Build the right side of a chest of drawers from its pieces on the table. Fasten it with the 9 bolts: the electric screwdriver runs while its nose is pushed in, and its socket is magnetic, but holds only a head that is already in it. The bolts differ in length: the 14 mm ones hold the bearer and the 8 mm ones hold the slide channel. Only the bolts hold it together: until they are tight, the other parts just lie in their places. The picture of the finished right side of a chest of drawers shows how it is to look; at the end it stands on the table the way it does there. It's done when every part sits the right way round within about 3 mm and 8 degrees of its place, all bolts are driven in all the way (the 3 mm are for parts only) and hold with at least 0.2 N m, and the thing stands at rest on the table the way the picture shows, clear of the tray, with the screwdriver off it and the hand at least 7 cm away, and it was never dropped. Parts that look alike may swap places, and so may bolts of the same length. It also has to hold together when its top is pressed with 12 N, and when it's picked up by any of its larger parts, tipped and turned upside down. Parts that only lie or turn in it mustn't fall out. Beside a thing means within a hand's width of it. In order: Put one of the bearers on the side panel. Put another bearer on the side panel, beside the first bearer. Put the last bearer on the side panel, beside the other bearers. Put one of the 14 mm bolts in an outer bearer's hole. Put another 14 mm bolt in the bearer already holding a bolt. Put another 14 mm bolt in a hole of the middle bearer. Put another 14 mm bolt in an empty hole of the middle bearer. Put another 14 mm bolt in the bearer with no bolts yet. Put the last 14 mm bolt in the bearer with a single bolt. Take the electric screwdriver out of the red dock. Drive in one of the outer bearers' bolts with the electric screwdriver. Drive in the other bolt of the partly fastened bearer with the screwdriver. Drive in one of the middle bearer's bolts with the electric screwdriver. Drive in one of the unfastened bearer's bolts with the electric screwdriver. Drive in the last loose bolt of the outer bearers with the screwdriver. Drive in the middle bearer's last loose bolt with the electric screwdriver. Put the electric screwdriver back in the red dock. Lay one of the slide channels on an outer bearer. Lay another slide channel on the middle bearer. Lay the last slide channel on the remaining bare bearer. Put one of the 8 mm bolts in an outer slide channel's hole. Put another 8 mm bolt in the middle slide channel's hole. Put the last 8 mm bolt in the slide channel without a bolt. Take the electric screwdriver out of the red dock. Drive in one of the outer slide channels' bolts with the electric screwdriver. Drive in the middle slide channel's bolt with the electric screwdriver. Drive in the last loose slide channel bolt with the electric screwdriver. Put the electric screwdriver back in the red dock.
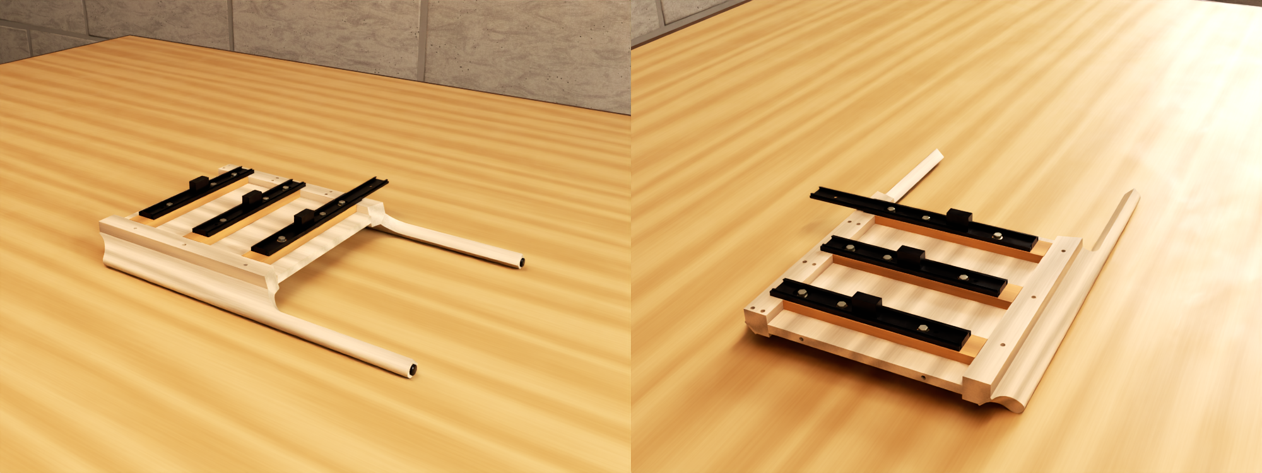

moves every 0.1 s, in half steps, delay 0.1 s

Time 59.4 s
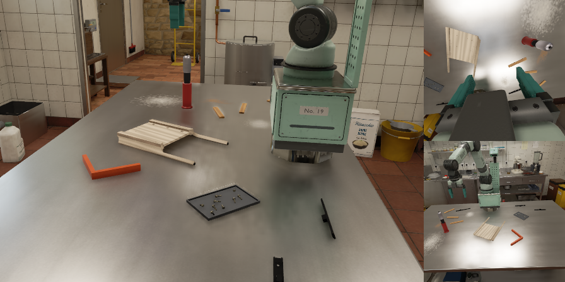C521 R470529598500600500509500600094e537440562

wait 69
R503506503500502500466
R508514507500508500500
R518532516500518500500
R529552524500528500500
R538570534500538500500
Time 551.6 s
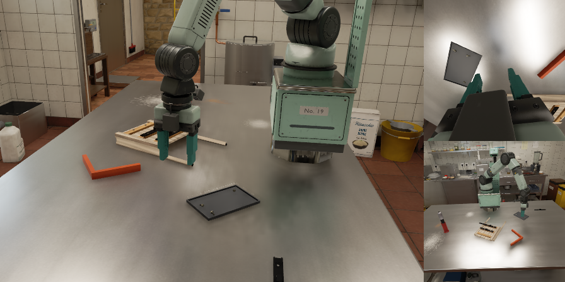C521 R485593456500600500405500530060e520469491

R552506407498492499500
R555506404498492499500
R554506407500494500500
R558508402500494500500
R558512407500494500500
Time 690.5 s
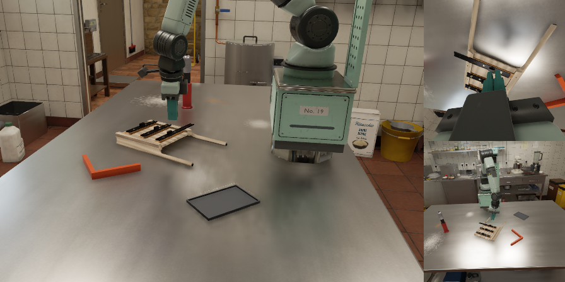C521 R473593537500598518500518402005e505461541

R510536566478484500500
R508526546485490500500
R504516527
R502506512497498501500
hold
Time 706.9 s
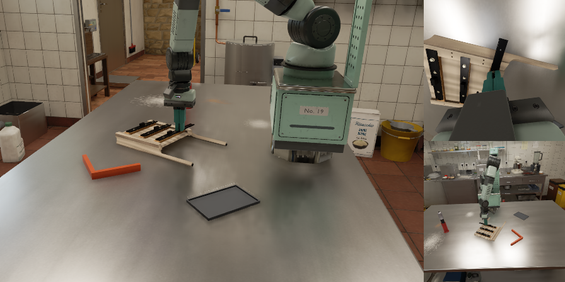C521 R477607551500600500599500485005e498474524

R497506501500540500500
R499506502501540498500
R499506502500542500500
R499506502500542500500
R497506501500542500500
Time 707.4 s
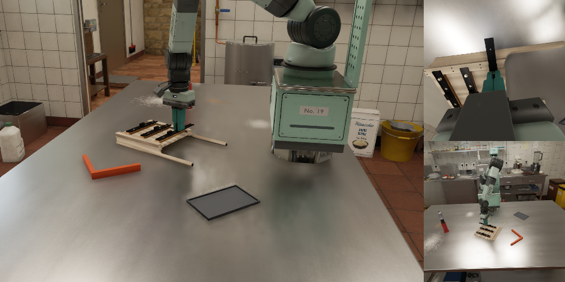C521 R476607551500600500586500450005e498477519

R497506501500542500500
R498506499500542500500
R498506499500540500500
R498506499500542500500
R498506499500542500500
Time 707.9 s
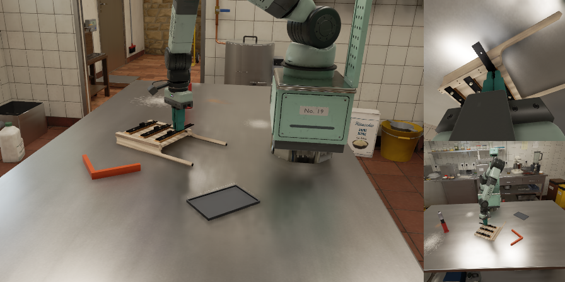C521 R475607552500600501562500422006e498478516

R498506499500542500500
R497506501498542499500
R497506501497540501500
R499506502499536502500e497510490
R500506500502524501500
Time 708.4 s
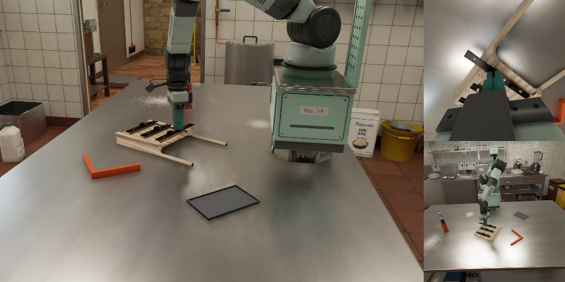C521 R475607553501600500529500404005e498480514

hold
hold
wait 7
R499502497
R499498497
hold
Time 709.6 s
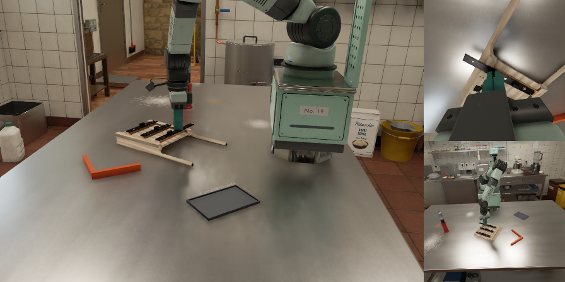C521 R475607553501600501519501402005e498481512

R498496499
hold
hold
hold
hold
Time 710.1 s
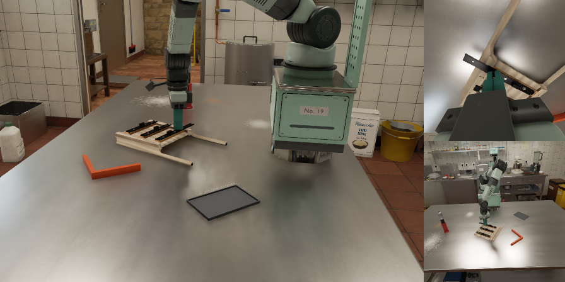C521 R475607553501600501519501402005e498481512

hold
hold
hold
hold
hold
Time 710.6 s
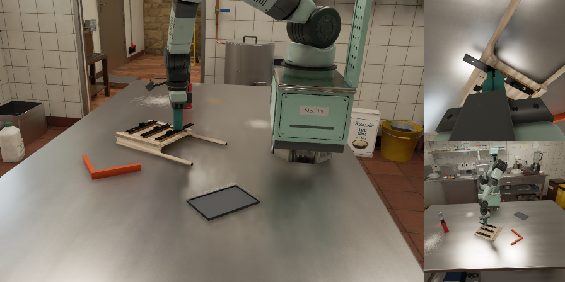C521 R475607553501600501519501402005e498481512

hold
hold
hold
hold
hold
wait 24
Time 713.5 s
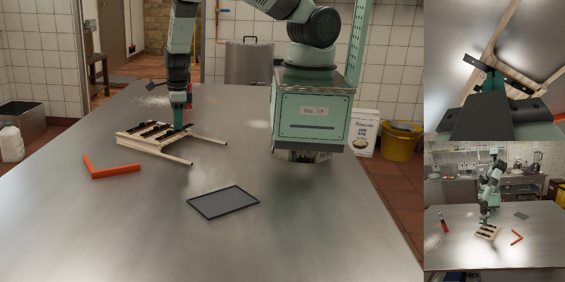C521 R475607553501600501519501402005e498481512

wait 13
R500500500
hold
R500502500500500500514
R500500500500500500506
hold
hold
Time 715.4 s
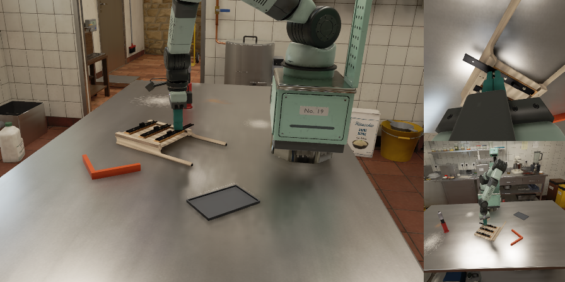C521 R475607553501600501519501402011e498481512

hold
hold
R500494500
R500482500
R498466510499494497500
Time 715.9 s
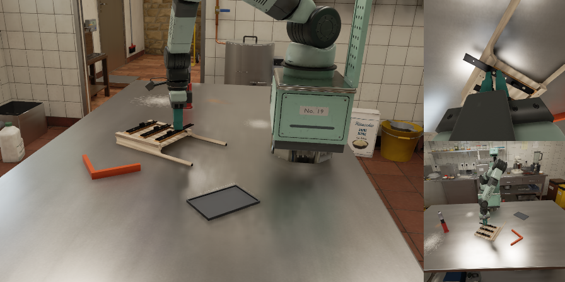C521 R475606553501600501519501402011e498481512

R495450530497486492500
R492440553494476487500
R492438570494468483500
R491440582492464482500
R490442586490462483500
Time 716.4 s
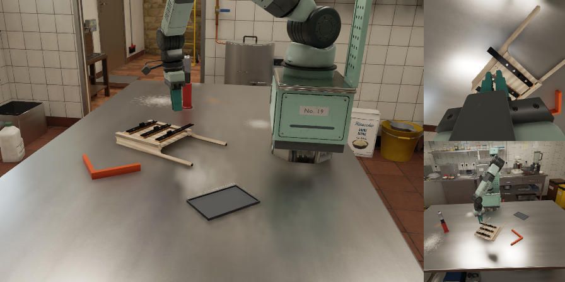C521 R473592565511599498538494408011e499476517

R490444586487460489540
R488446590486460492540
R490448591485462494540
R491446593486462497531e496498576
R494448592487462501500
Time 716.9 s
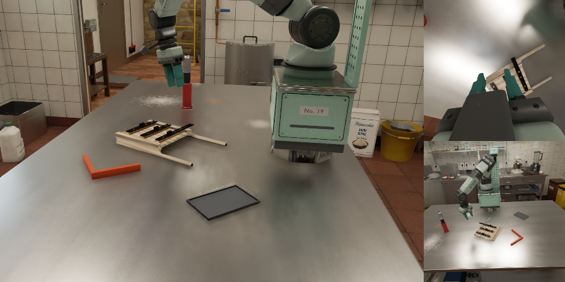C521 R470577588521597492566479428051e496474536

R497452594487460506500
R500454597488460508500
R503456596489462511500
R506458599493462512500
R509462596496460516500
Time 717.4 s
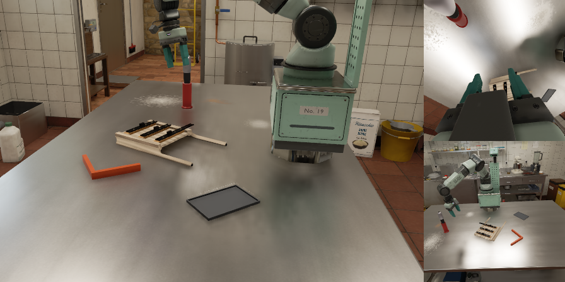C521 R470564614519598488588478459060e499472557

R510464594500460517500
R512462599503460519500
R512466595508462518500e525494551
R512474591510464517500
R511484571509470514500
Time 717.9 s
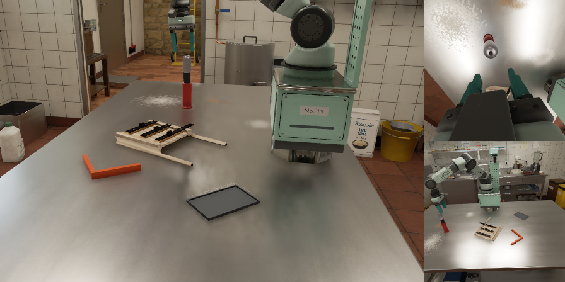C521 R473555639507600495599493493060e506469573

R510490551506478511500
R507494526504488506500
R503498510
R500500500502500501500
R500500500
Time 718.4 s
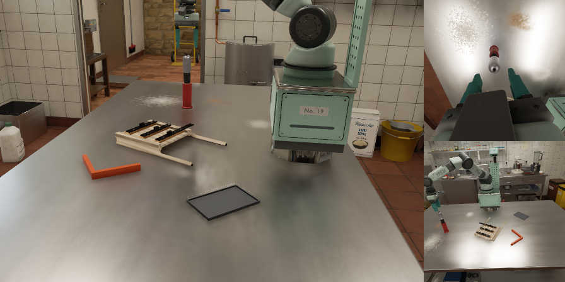C521 R474553648500600500600500507060e510468580

hold
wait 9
R500504500500500500495
R500514500
R498530499
R499550497
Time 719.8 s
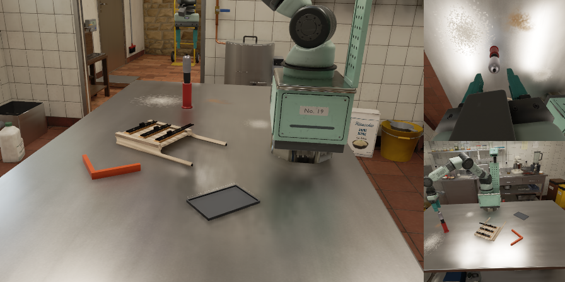C521 R474554648500600500600500506055e509468579

R501562498
R501570498
R500566500500500500503
R500566500
R500556500
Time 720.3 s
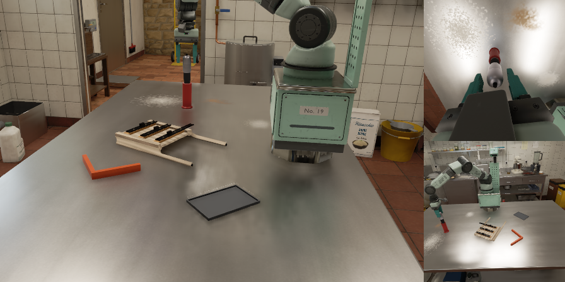C521 R474570648500600500600500506055e506475582

R500540500500500500496
R499524502
hold
R500502500
hold
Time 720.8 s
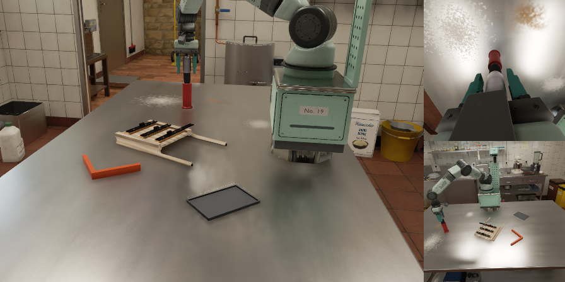C521 R474579648501600500600500506054e504480584

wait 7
R500500500500500500460
R500500500500500500460
R500500500500500500460
R500500500500500500460
R500500500500500500463
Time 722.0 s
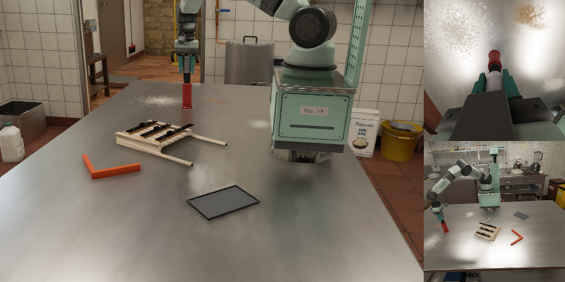C521 R474579648501600500600499506035e504480584

hold
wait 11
R496498499
R496488499
R496470499
R498442499
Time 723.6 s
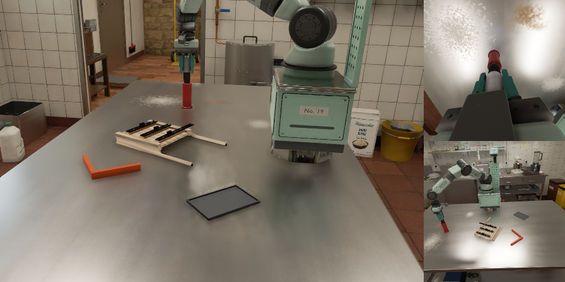C521 R474578648501600500600499506034e504479584

R502418501e512464481
R501408503
R499410502
R497408497500498500500
R495414485500494500500
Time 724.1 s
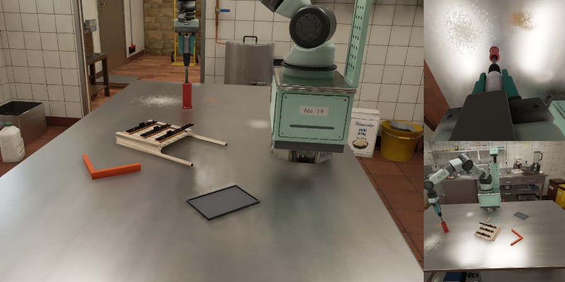C521 R474557648500600500600500506034e508471580

R480444451500482500500
R466480418500470500500
R457504397500464500500
R459512396500462500500
R460518394498462499500
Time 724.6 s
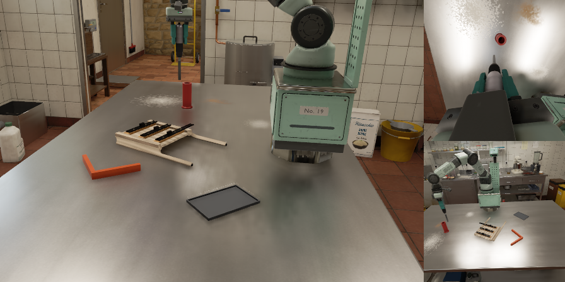C521 R467548630500600500596500528034e511461569

R462520399498464499500
R460524394500462500500
R462524399500464500500e493494448
R464528400500464500500
R467532399500464500500
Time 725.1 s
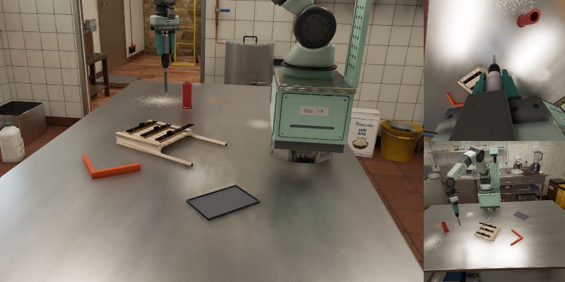C521 R457554603500600500581500559034e510457555

R471534400500464500500
R472534401500464500500
R472536407500466500500
R477536418498472499500
R483528440498480499500
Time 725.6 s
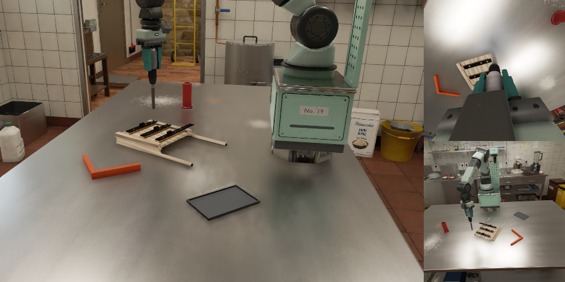C521 R450564578500600500559499581034e508458544

R487518463500486500500
R493508484
hold
hold
hold
hold
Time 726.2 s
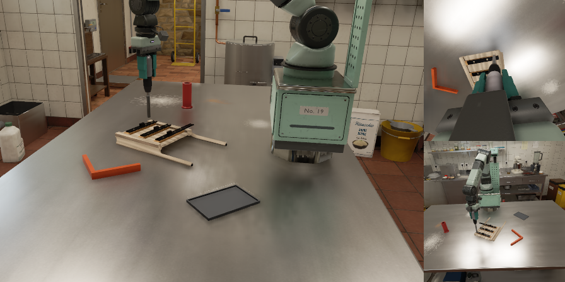C521 R448568571501600500552500586034e506461541

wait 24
R503498499
R506500496
R507500492
R507500492
R507502492
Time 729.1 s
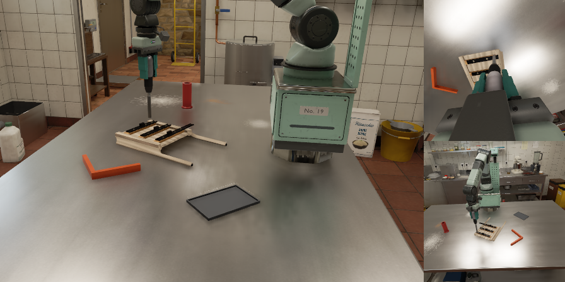C521 R449568570501600500552500586034e506460541

R509504493
R507504494
R503506497
R501508498
R503508499
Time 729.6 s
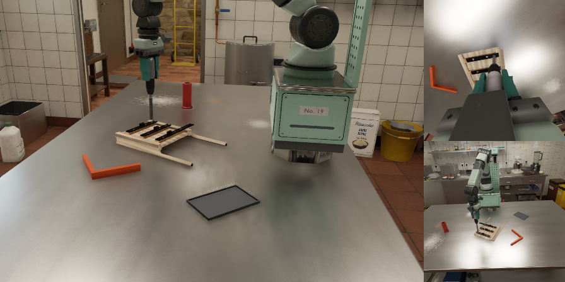C521 R450570569501600500552500586034e507459540

R500508500
R500508500
R500506500
R500508500
R500510500
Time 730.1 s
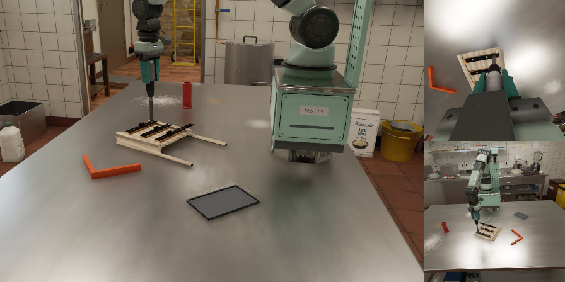C521 R450571569501600500552499586034e506460540

R500512500
R500512500
R500510500
R501510498
R501510498
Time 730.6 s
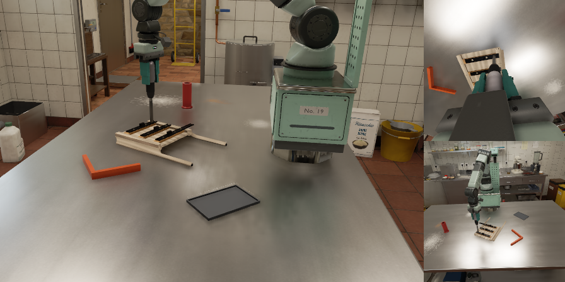C521 R450572569501600500552499586034e505461540

hold
R500510500
hold
R500510500499500502500
hold
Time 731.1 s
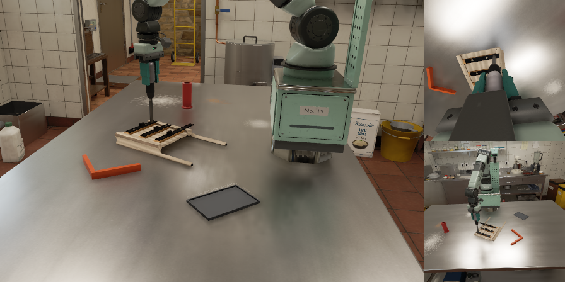C521 R450573569501600500552499586034e505461540

R501510498
hold
R501510498
hold
hold
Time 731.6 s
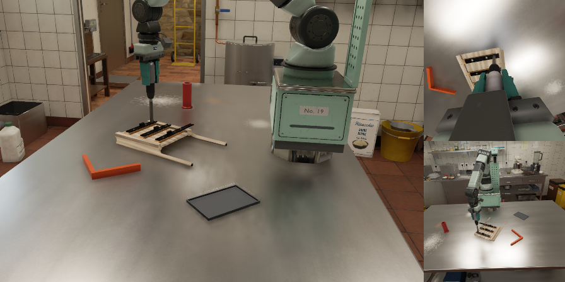C521 R450573569501600500552499586034e505461540

R501510498
hold
hold
R501510498
hold
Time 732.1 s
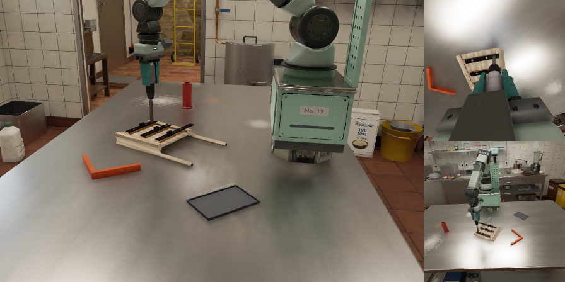C521 R450573568501600500552499586034e505461540

hold
hold
hold
R500510500
hold
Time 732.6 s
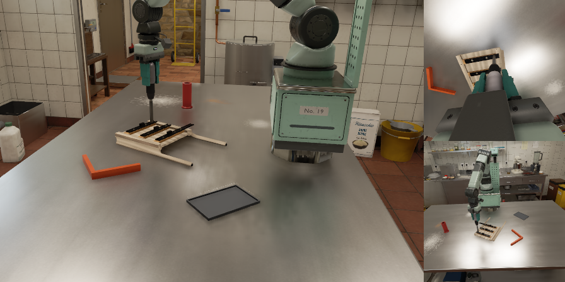C521 R450573568501600500552499586034e505461540

hold
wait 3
R501510498
hold
hold
hold
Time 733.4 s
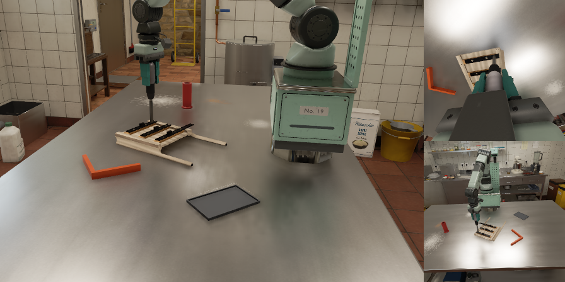C521 R450573569500600500552500586034e505461540

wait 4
R499504497500500500500
R500498496503500499500
R494496487509500495500
R488500476514500491500
R484504470520500488500
R484506470520500488500
